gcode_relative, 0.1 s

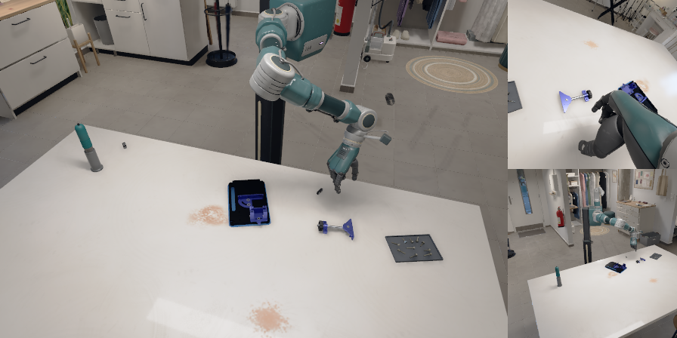R 508 -252 126, 18 17 -97, -8 -98 -19, 41, tips 15 8 124, 15 85 125, 6 44 74, -10 40 66, -21 39 59. Base. Camera 878 -1002 886, -55 50 -66, 68 74 0

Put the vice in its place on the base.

G91 G1 X2.5 Y-11.9 Z-1.1 A-1.0 B0.3 C3.7 S41.3
